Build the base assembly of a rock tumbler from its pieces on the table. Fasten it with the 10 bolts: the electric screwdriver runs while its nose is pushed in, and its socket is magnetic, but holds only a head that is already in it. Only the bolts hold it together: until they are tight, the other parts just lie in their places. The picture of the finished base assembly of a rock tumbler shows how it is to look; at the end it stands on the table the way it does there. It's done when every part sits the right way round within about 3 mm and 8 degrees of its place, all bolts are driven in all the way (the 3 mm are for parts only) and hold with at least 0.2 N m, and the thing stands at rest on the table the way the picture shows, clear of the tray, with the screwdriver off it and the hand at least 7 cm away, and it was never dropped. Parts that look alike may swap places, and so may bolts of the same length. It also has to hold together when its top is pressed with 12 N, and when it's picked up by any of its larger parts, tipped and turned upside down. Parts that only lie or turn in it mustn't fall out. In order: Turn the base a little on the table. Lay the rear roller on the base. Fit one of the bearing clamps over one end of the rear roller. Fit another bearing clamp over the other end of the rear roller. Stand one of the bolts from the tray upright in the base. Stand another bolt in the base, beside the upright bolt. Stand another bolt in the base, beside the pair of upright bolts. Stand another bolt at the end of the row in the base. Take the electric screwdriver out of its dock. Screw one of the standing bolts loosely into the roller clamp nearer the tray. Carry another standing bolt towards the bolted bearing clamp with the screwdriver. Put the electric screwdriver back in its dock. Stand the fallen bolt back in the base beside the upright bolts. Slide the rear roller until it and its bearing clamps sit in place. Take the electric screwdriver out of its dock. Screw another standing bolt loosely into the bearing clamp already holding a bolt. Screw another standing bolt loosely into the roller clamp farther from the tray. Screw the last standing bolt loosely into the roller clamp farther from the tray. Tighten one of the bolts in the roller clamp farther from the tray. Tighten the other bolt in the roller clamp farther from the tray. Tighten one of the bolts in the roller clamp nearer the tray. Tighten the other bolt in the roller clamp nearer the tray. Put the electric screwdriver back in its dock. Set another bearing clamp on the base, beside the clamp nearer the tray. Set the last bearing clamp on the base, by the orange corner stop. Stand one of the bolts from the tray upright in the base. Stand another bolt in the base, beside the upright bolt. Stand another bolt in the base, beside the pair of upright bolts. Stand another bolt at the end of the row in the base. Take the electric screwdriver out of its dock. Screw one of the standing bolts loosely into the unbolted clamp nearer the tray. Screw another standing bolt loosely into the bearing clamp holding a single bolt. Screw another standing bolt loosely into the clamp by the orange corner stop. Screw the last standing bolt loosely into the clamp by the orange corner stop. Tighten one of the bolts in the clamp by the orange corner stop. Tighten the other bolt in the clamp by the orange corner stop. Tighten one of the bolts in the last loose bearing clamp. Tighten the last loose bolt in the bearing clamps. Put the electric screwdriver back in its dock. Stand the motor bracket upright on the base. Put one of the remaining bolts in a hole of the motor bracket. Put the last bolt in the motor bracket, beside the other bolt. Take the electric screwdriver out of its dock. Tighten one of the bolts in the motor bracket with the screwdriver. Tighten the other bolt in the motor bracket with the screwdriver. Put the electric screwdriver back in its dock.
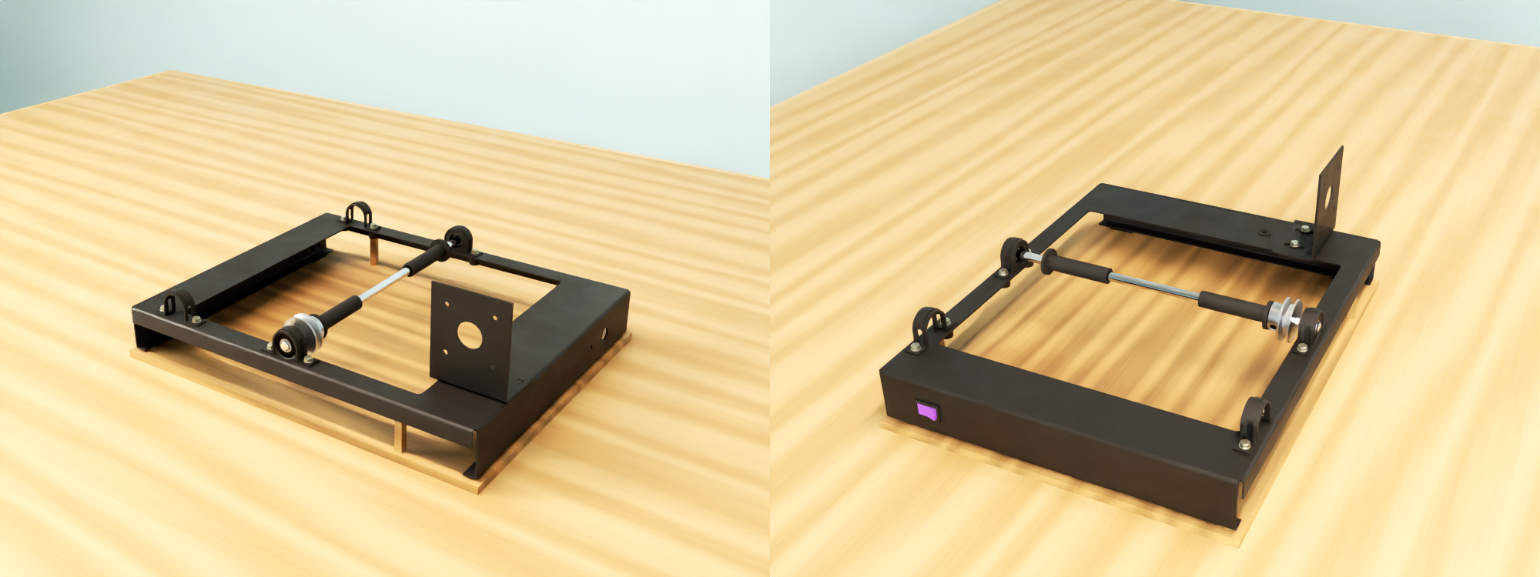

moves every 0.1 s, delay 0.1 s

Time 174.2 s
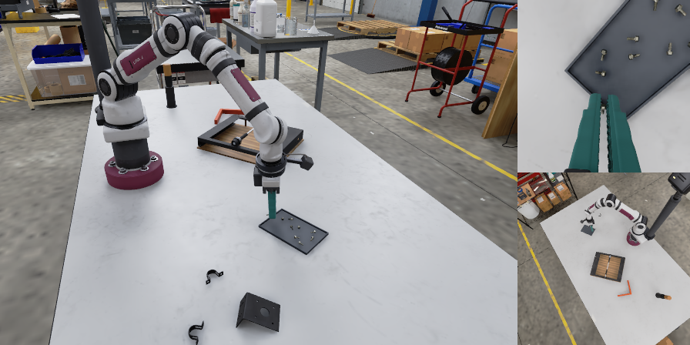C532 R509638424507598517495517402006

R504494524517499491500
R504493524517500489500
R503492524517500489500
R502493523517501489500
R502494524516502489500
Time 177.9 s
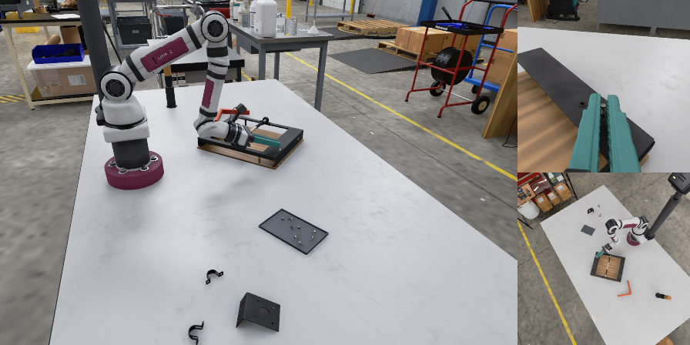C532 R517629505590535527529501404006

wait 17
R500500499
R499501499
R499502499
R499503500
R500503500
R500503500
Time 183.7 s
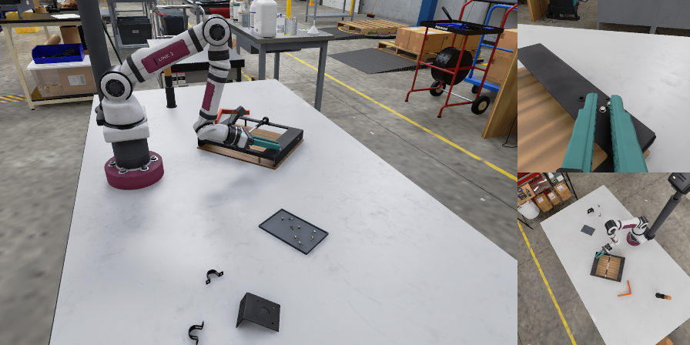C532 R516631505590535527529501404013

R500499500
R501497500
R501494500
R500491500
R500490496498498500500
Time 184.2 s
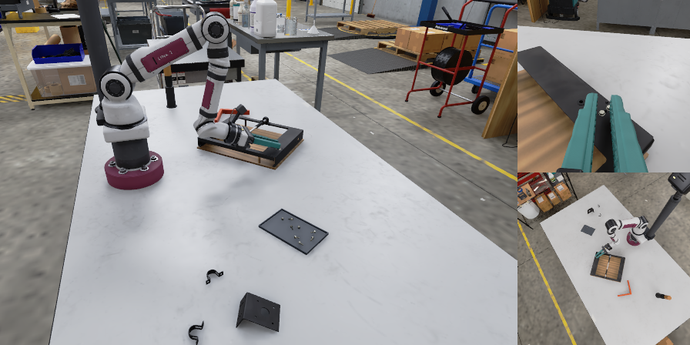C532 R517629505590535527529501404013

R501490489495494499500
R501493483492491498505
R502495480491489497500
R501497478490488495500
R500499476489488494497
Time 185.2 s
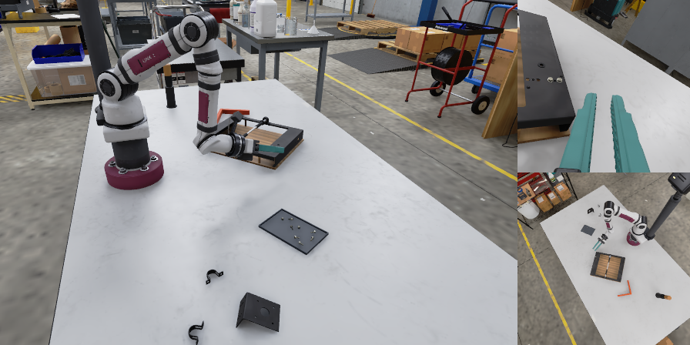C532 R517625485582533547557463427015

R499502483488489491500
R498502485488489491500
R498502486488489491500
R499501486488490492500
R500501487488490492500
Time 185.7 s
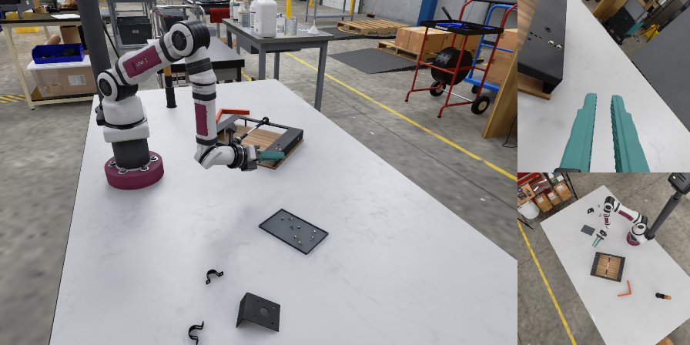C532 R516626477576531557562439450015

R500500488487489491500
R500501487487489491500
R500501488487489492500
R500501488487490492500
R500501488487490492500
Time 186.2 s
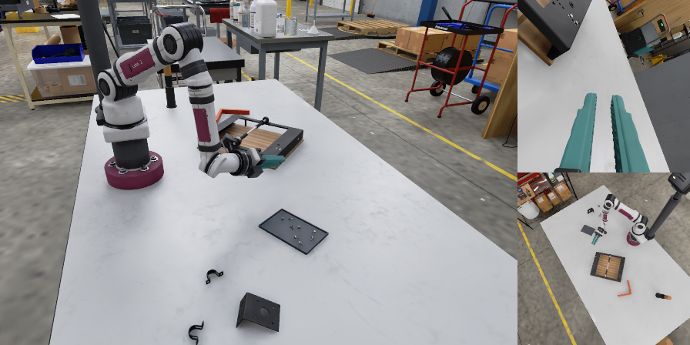C532 R516626470569533564558421479015

R501501488487489492500
R501501488487489492500
R500502489487489492500
R499502490487489493500
R499502490487489493500
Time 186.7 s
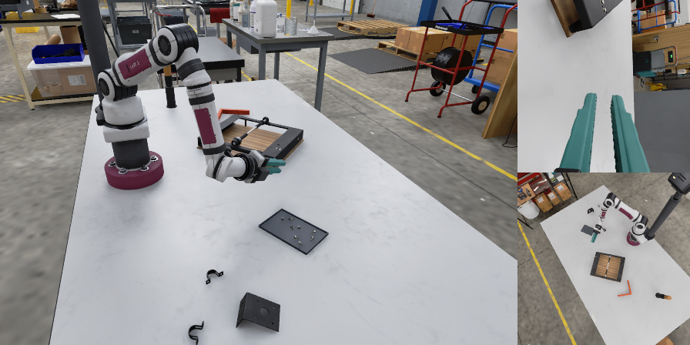C532 R516627464561539569546412510015

R500502490487489493500
R500503490487489493500
R499503490487489493500
R499502490487489493500
R500501490487488494500
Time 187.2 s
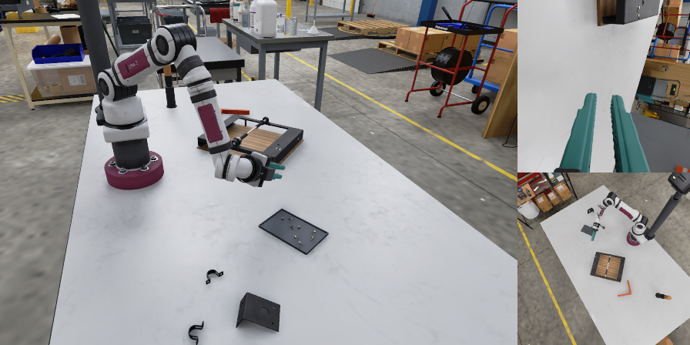C532 R516628459552548570529412539015

R501501491487488494500
R501502491487488494500
R500502491487488494500
R500501491487488494500
R500501490487488494500
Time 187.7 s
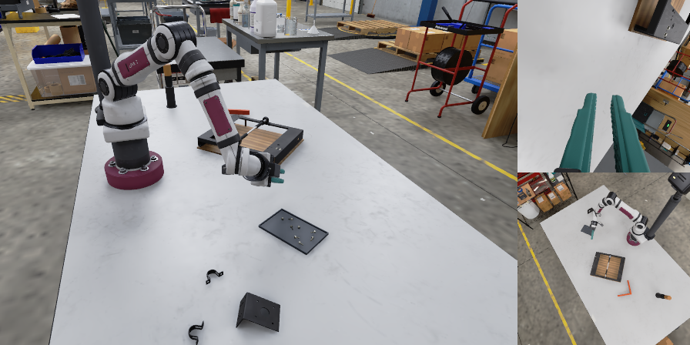C532 R516629454543559568507422563015

R500502490487488495500
R500502490487487495500
R500502490488487495500
R500502490488487495500
R499502490487487496500
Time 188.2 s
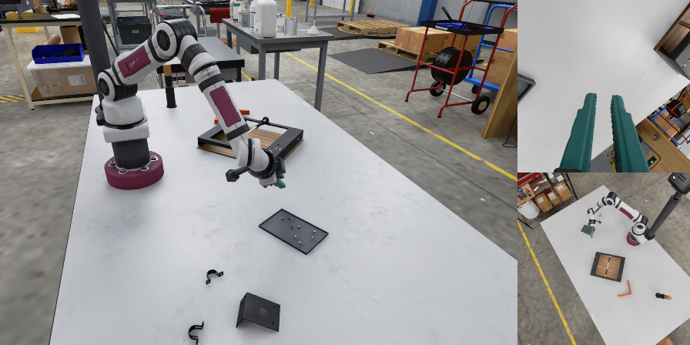C532 R516630449535569563486437577015

R499502490487487496500
R500502490488486496500
R500501490488486497500
R500501490488486497500
R500502490488486497500
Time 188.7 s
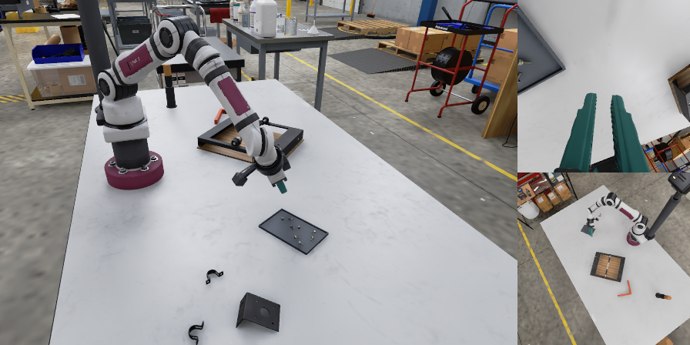C532 R516631443525580554461457582015

R500502490488486497500
R500503490489486497500
R500503490489485498500
R500503489489485498500
R500503489489485498500
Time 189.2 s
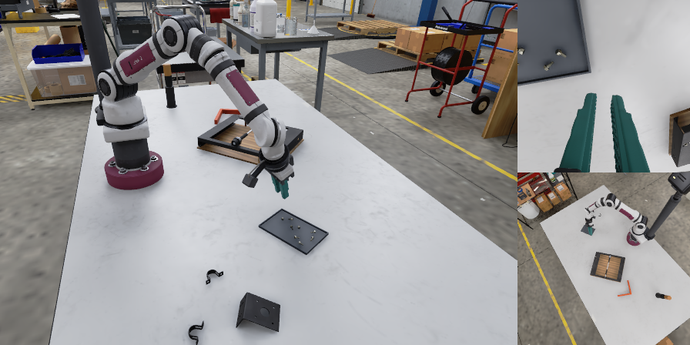C532 R516632437516590541436478574015

R501503490489485498500
R501503490489485499500
R500502489489485499500
R499502489489485500500
R499503490489484500500
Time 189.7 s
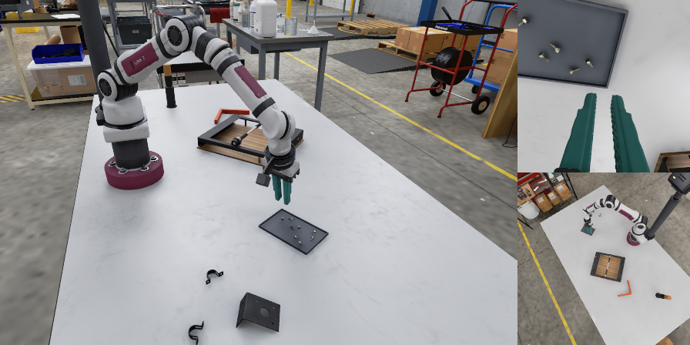C532 R516634431509596526417493555015

R500504489490484500500
R500503489490484501500
R500503489490485501500
R500503489491485501500
R500503490491485502500
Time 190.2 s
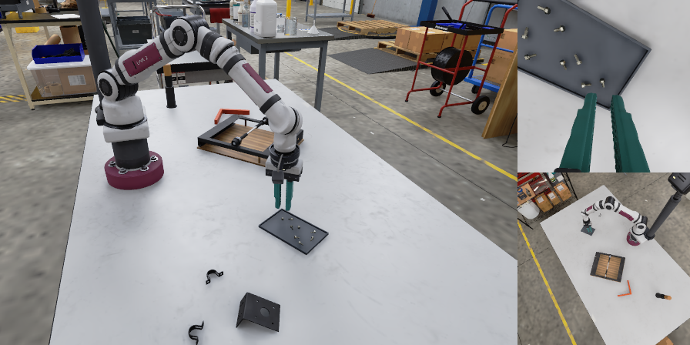C532 R516636426503599510404500530015

R501503491491485502500
R501502493494489501500
R500501496497495500500
hold
hold
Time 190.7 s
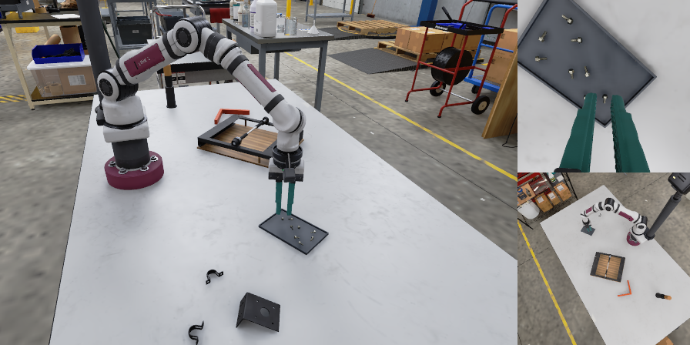C532 R516637422501600500401501511015

hold
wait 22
R500503500500500501497
R499508500
R499510500500500500507
R500510500
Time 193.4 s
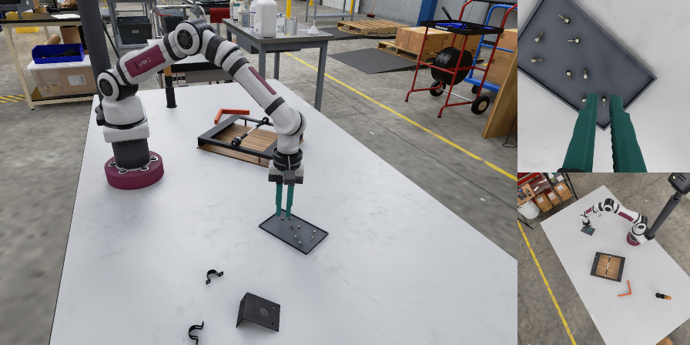C532 R516639422500600500401500511012

R500509500
R500507500
R499505500
R500504500
R500503500
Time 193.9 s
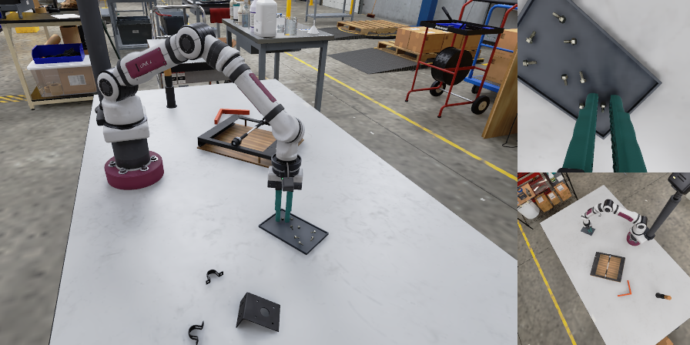C532 R515643422500600500401500511012

hold
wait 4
R500500500500500500497
hold
hold
R500500500500500500497
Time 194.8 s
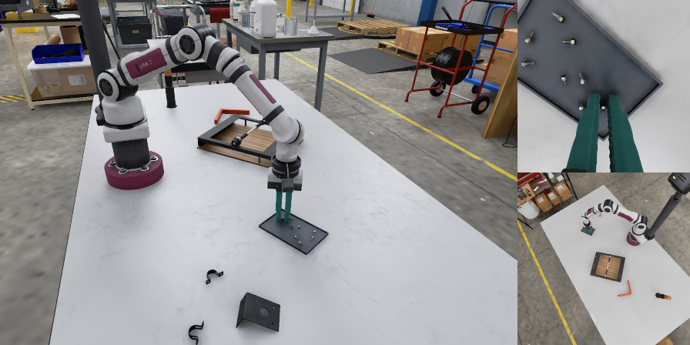C532 R515643422500600500401500511009

hold
hold
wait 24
R500498502500499500500
R499493507499499502500
R499489515497498504500
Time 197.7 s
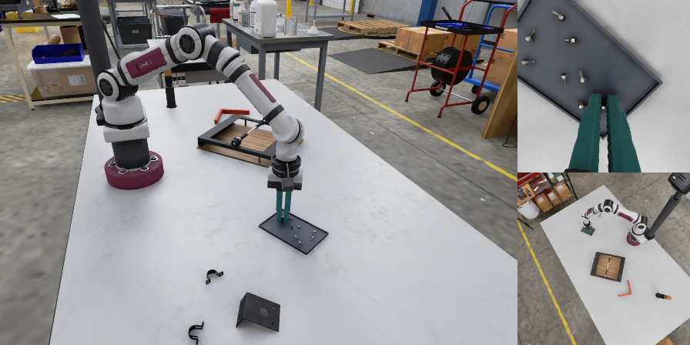C532 R515643423500600500401500511006

R499487524495496507500
R499487531493495509500
R499489537491494511500
R499491541489493511500
R499491541487493510500
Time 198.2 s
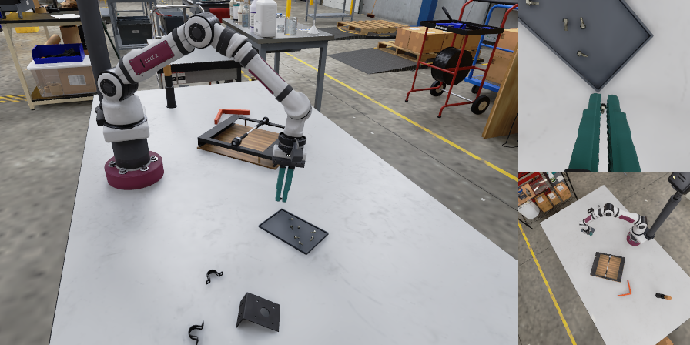C532 R515637436488599488401488504006

R499491541486493508500
R497492540485493507500
R496492540484493505500
R498493539484493503500
R499493538484493502500
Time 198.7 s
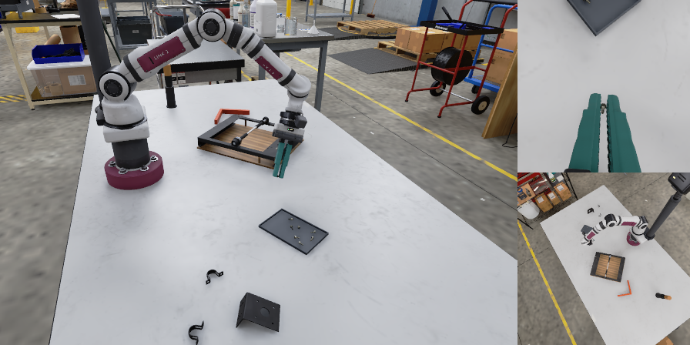C532 R513631460479587456403475496006

R498494536484493500500
R498494533484493498500
R498495531485492497500
R499495531485492496500
R499495531485492495500
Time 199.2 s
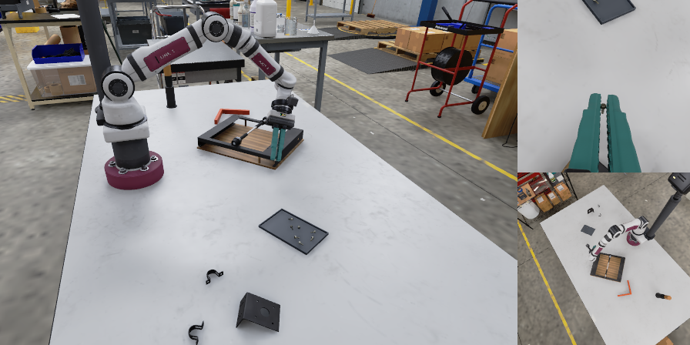C532 R513628476488573432404475491006

R499496530486493493500
R500496529487492491500
R501496528487492490500
R501497528488492490500
R501499527490493489500
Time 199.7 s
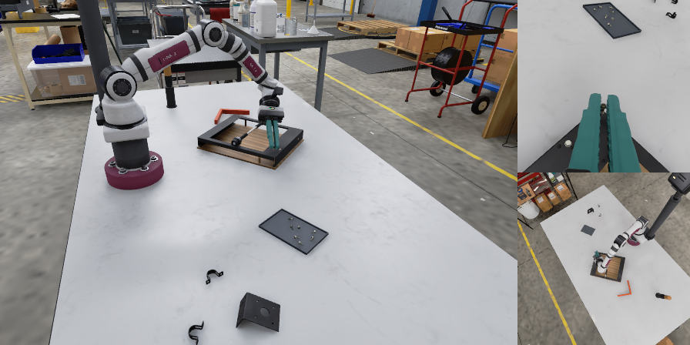C532 R513626492508553415403486482006

R500500524491493490500
R499501520493494491500
R500503514496496494500
R500506509498498496500
R500509505499499498500
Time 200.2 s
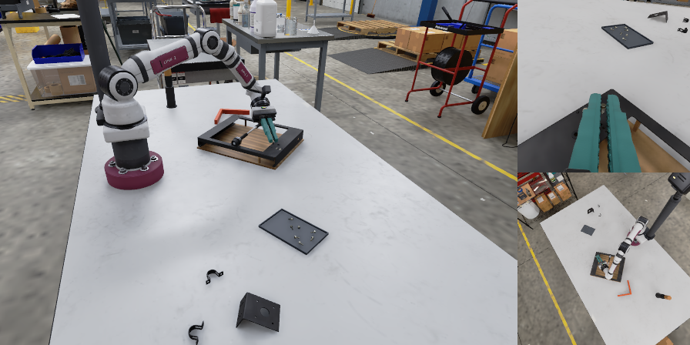C532 R513626504526537411404499472006

R500508502
hold
hold
hold
hold
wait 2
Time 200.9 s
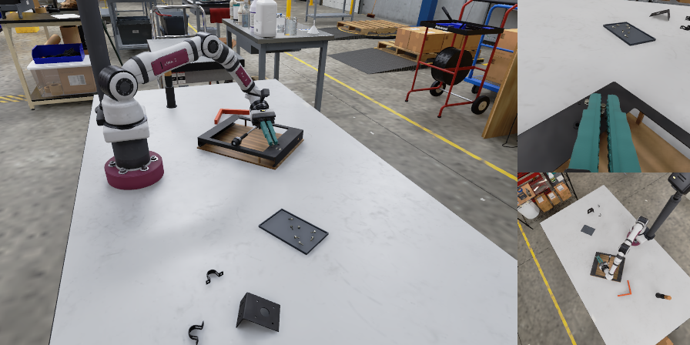C532 R512629505527536411404500471006

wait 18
R500501501
hold
R500502501
R500503500
R500503500
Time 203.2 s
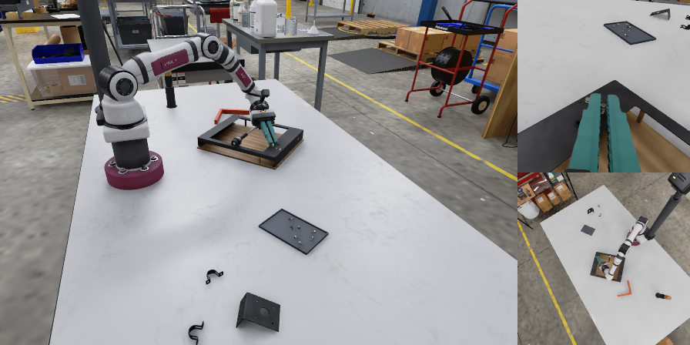C532 R512629506527536411404500471006

R500503500
R500503500
hold
hold
hold
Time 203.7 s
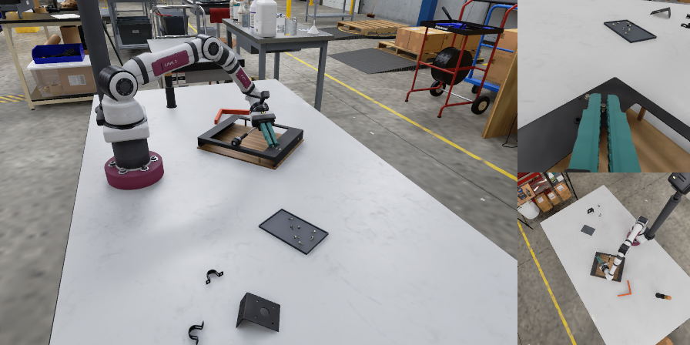C532 R512630505527536411404500471006

hold
hold
hold
hold
hold
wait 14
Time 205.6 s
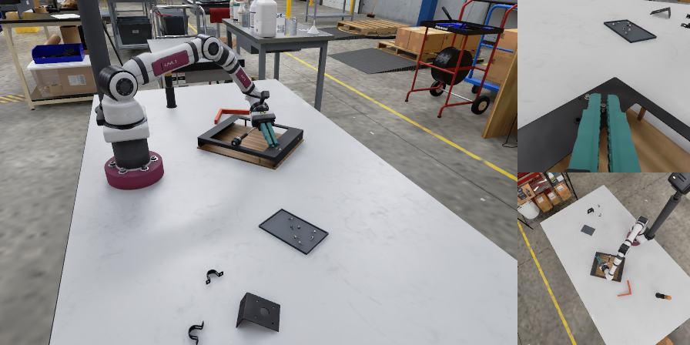C532 R512630505527536411404500471006

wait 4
R500500500500499500507
hold
R500500500500500500500
hold
R500500500
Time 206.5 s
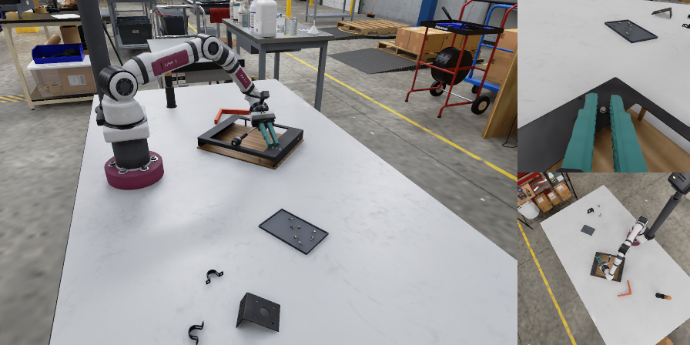C532 R512630505527536411404500471013

R500498500
R500495500
R500491500
R501489498500501501500
R502490491502503504500
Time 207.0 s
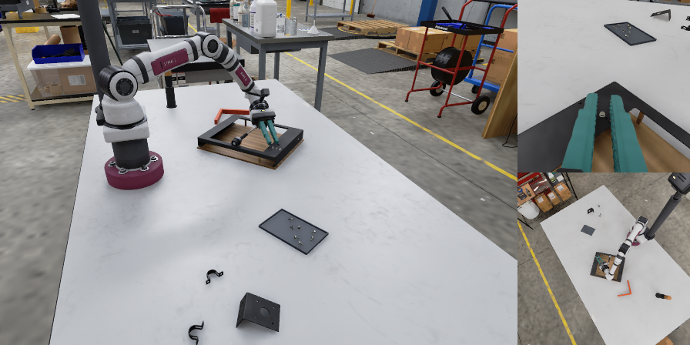C532 R513628505527536411404500471013

R503492482505506507505
R504494475508508509500
R504497471509509510500
R504500469510510510497
R505501467512510510500
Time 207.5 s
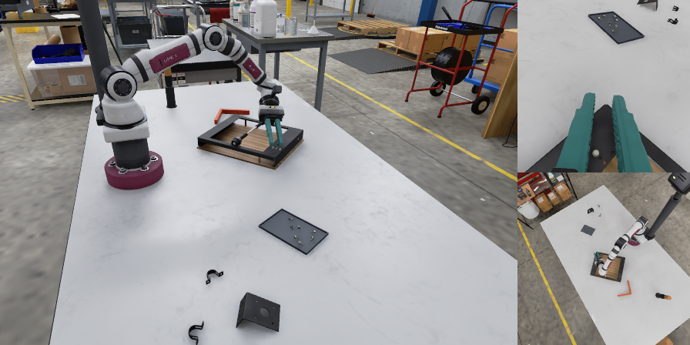C532 R514625494510549414402488482018

R505500466513509509500
R505499465514509508500
R505499464514509507500
R505500464515508506500
R505502463516508504500
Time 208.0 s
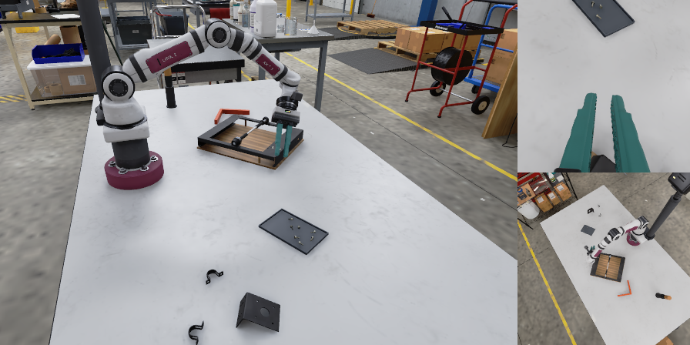C532 R517625475486569429403475495015

R505504462516507503500
R504505462517506502500
R504505462517506500500
R505505460517506498500
R507506457517505496500
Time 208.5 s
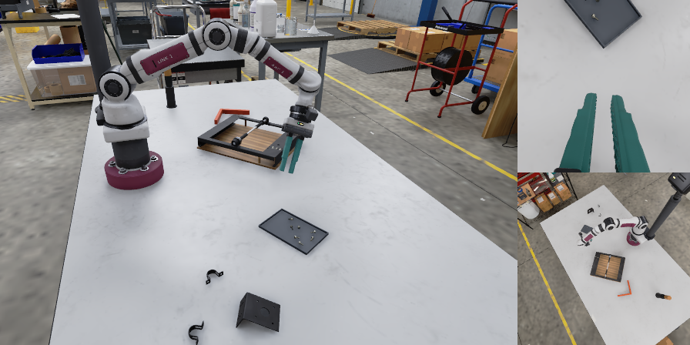C532 R520627455475587457404472499015

R508507456517504494500
R508508456516504492500
R507509456514503491500
R506509456513502490500
R505509459511501489500
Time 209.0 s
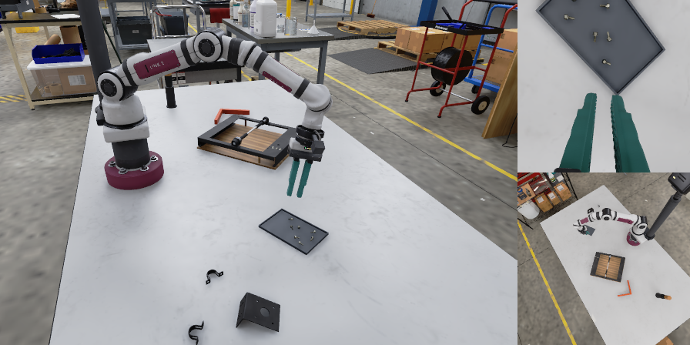C532 R523632432484598486401484499015

R504509464508501489500
R504508470506501491500
R503507476504500493500
R501504487
R501501496500500498500
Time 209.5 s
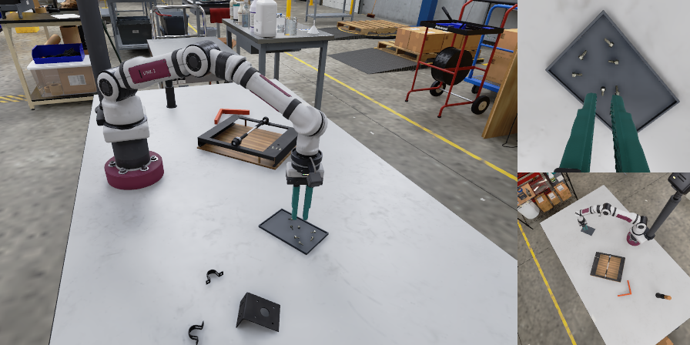C532 R525636415499600500400499499015

hold
hold
hold
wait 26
R500501500500500500497
R500506499
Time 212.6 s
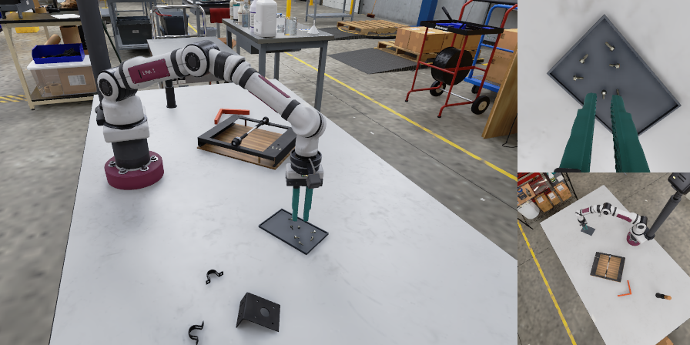C532 R525636415500600500400500500015

R500511498500499500507
R500512497
R500511498
R500509499
R500507500
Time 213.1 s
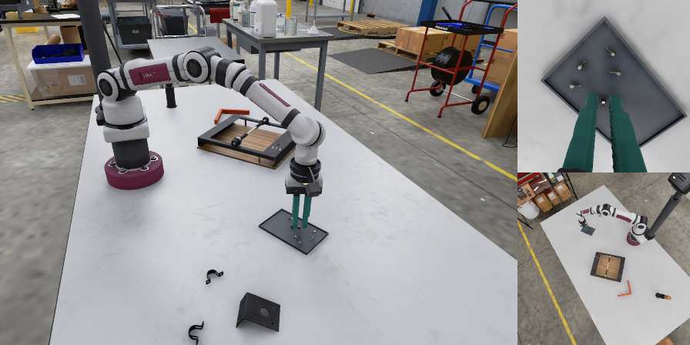C532 R525641414500600500400500499012

R500505500
R500504500
hold
hold
hold
